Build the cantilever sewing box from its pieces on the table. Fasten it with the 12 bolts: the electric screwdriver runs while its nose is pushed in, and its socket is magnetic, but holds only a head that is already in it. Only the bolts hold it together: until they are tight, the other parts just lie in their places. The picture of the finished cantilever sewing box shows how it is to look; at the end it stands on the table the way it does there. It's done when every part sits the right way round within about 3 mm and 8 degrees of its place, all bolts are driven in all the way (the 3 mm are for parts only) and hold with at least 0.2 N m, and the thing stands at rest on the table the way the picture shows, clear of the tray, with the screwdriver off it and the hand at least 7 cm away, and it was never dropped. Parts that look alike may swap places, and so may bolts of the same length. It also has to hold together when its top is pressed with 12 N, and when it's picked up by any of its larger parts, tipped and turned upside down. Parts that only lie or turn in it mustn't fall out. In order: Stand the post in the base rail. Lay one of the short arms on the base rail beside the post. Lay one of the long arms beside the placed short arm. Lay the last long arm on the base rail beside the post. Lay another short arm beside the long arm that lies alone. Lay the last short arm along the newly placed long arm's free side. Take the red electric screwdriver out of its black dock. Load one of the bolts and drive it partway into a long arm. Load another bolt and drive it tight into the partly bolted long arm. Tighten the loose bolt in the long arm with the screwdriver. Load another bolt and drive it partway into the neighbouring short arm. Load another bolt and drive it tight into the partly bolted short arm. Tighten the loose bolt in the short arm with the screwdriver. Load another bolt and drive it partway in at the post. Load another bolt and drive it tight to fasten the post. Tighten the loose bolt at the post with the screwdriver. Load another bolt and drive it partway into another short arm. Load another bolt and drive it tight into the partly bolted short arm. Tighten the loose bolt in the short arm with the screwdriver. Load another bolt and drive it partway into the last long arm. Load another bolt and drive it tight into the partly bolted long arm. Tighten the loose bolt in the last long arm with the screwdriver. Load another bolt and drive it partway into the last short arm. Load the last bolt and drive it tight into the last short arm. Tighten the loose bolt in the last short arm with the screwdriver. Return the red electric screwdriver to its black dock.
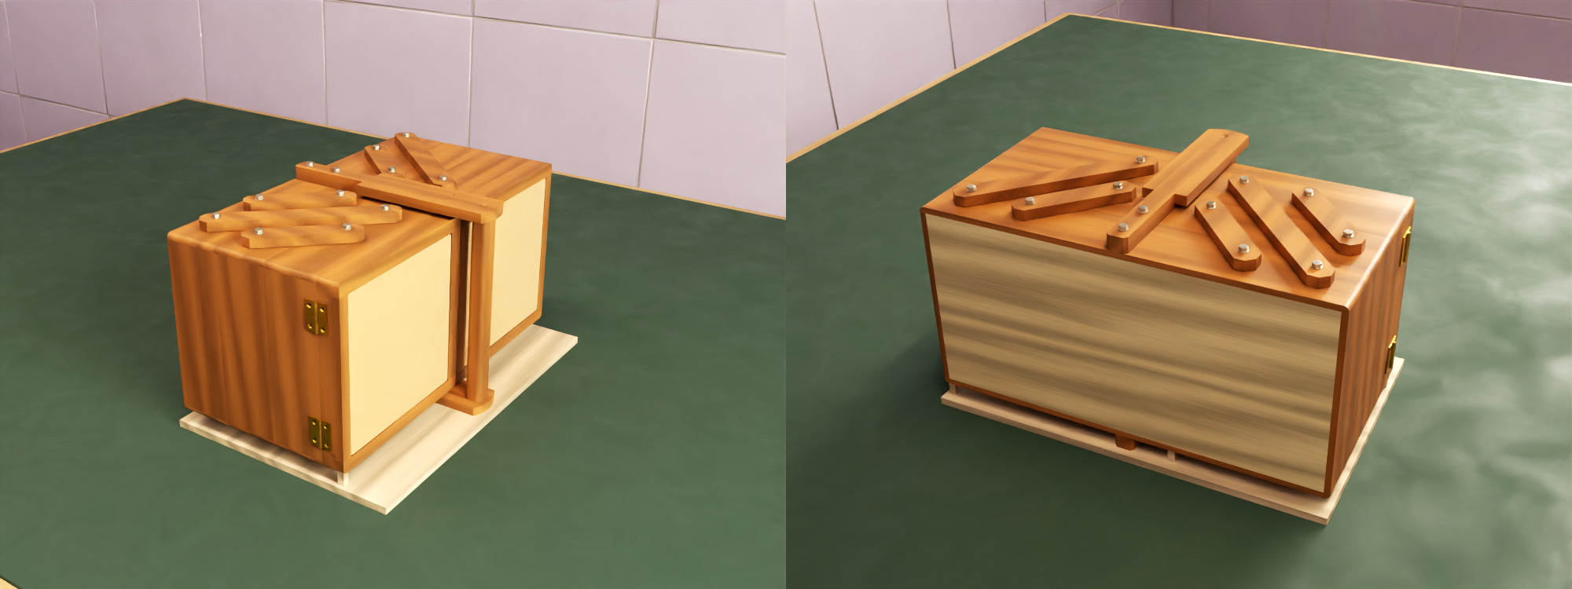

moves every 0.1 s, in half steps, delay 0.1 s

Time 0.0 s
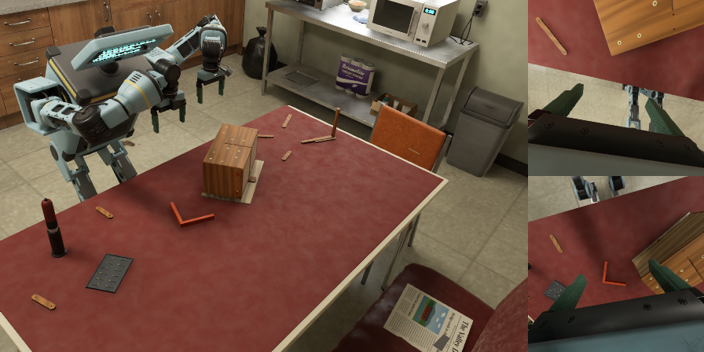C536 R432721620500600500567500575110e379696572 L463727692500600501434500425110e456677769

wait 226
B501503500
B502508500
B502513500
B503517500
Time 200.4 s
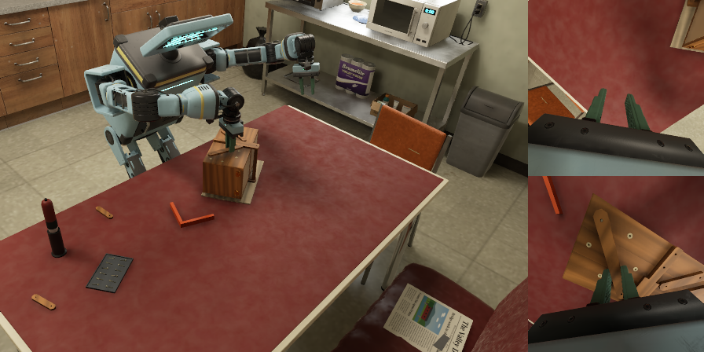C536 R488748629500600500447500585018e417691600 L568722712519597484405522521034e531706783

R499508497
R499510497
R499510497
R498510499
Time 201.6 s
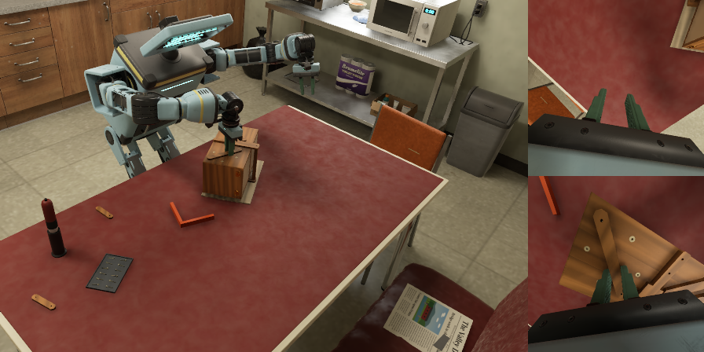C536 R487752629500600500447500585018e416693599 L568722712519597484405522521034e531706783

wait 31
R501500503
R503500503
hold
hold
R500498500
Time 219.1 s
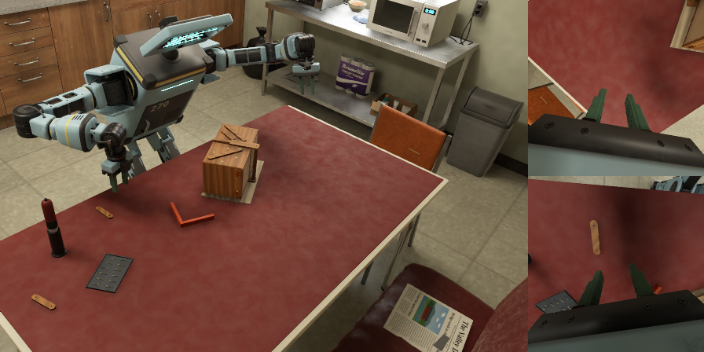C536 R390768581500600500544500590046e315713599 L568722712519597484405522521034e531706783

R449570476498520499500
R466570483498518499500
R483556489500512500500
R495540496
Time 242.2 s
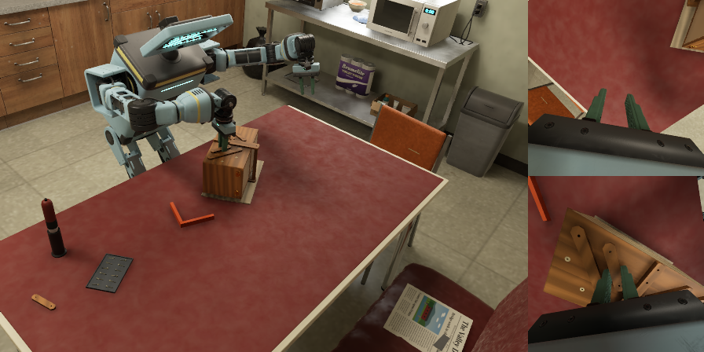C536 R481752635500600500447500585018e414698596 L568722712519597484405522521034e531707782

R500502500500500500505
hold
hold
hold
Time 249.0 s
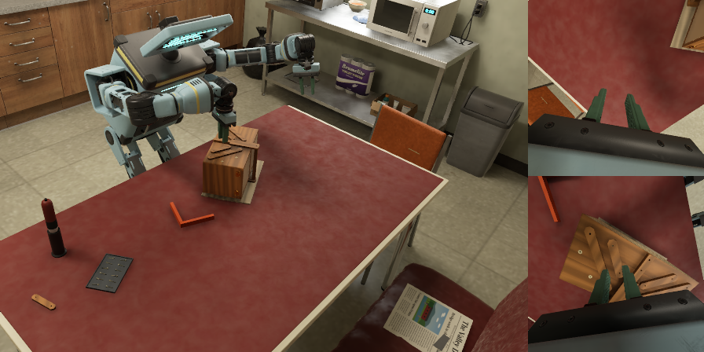C536 R481740634500600500447500585023e414692597 L568722712519597484405522521034e531707782

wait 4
B500498500
B500495500
B500491500
B500487500
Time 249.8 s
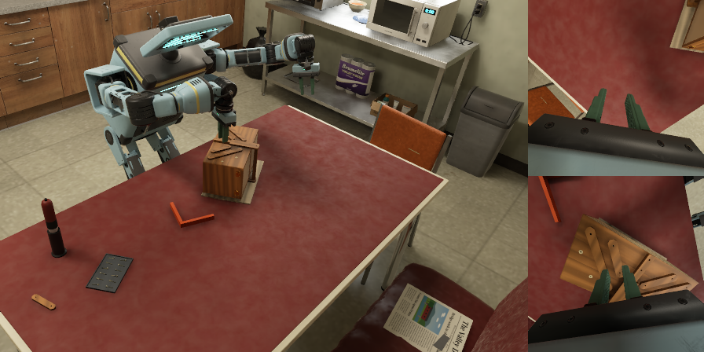C536 R480740634500600500447500585023e413692596 L568722712518597484405522521034e531707782

B500483500
B500481500
B500478500
B500475500
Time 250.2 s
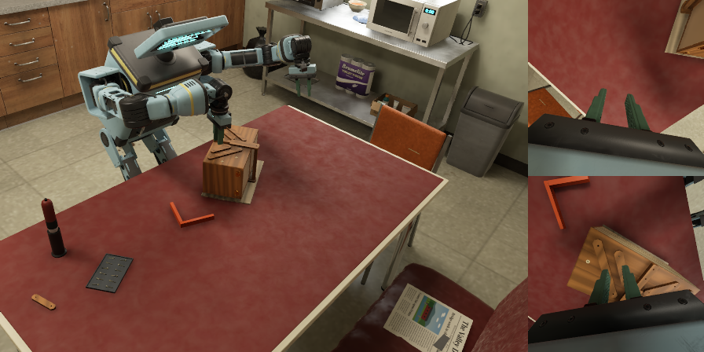C536 R476740629500600500447500585023e409692591 L563722706519597484405522521034e526707776

B500472500
B500470500
B500468500
B500466500
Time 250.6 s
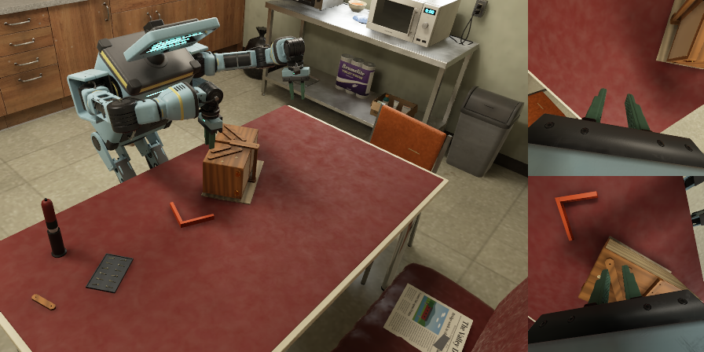C536 R468740620500600500447500585023e401692582 L555722697518597484405522521034e518707767

B500464500
B500464500
B500463499
B500462499
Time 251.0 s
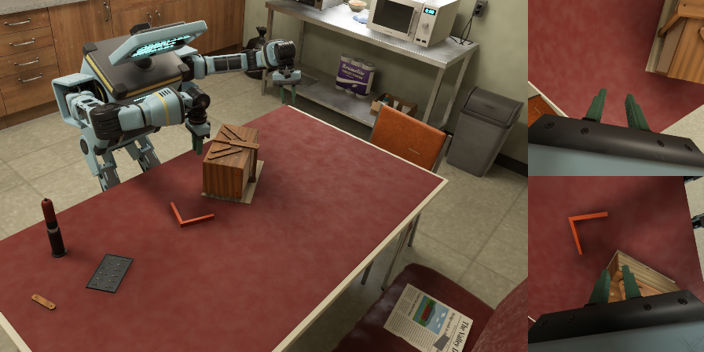C536 R457740608500600500447500585023e390692571 L545722686519597484405522521034e508707756

B500462500
B500461500
B500462500
B500463500
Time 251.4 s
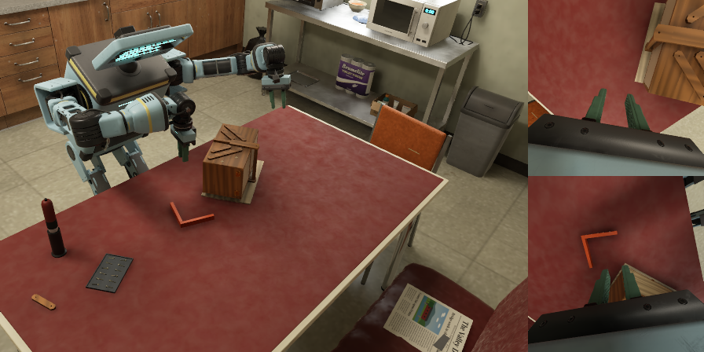C536 R446740595500600500447500585023e379692558 L534722673519597484405522521034e497707743

B500464500
B500466500
B500468500
B500470500
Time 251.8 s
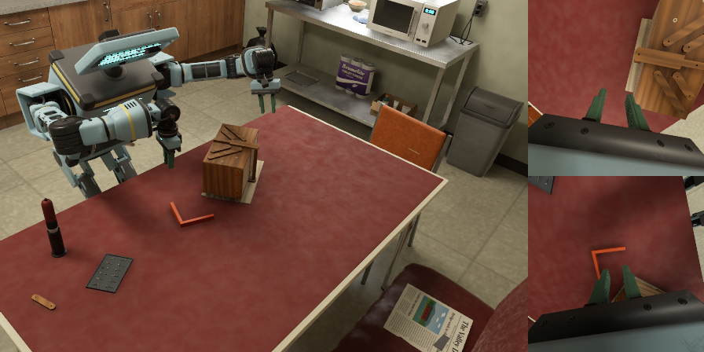C536 R435740584500600500447500585023e368692546 L523722661519597484405522521034e486707731

B500472500
B500474500
B500477500
B500480500
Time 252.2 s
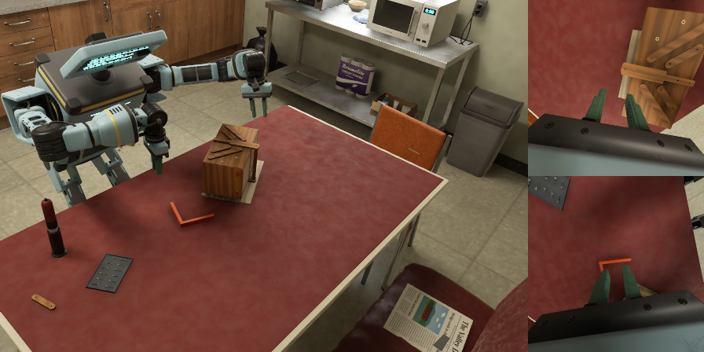C536 R427740574500600500447500585023e360692537 L515722652519597484405522521034e478707722

B500484500
B500487500
B500491500
B500494500
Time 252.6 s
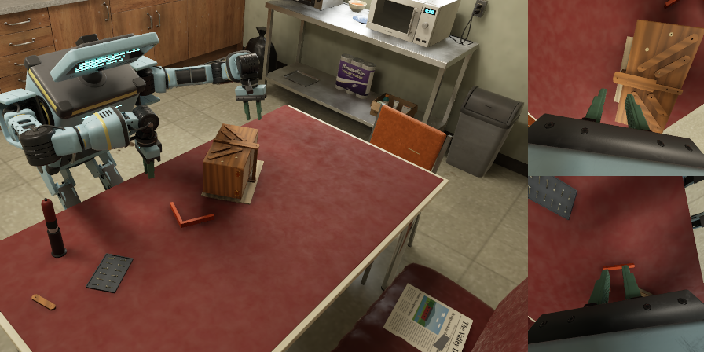C536 R422740569500600500447500585023e355692531 L509722646519597484405522521034e473707716

hold
hold
hold
hold
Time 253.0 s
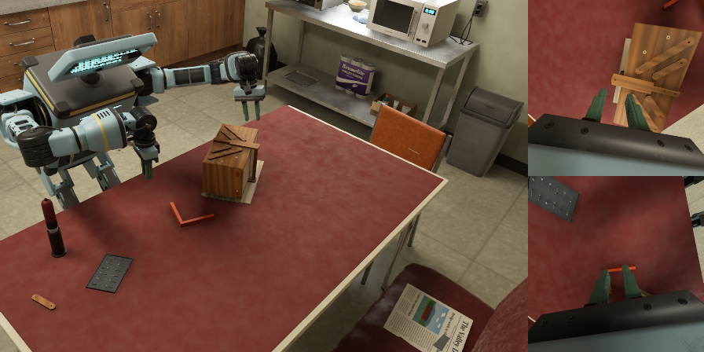C536 R421740567500600500447500585023e354692530 L509722645519597484405522521034e472707715

hold
hold
hold
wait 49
R500500500500500500523
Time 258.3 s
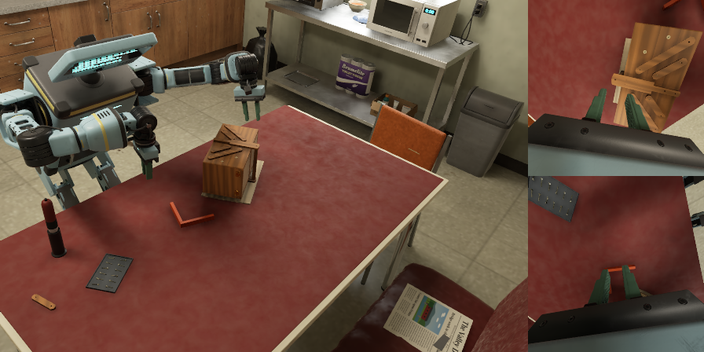C536 R421740568500600500447500585023e354692530 L509722645519597484405522521034e472707715

R496502494500504500500
R489504483500512500500
R480508463500520500500
R468514439500524500500
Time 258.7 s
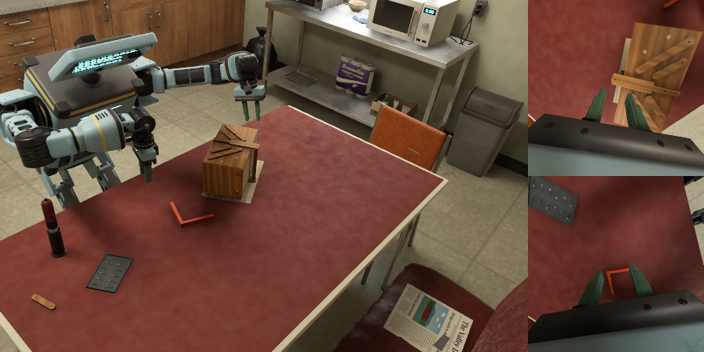C536 R420741566500600500451500587046e352693529 L509722645518597484405522521034e471707715

R456522424500524500500
R453526416500524500500e432514464
R451528415500524500500
R449528419500522500500
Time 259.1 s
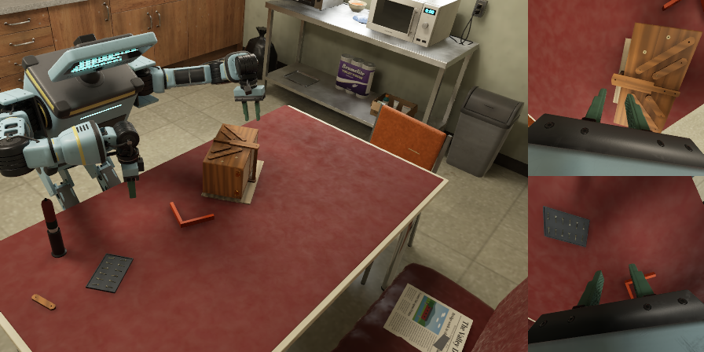C536 R410746548500600500470500595046e340696522 L509722645519597484405522521034e471707715

R446532422499522502500
R446532422500522500500e432516481
R447534420500522500500
R446534416500522500500
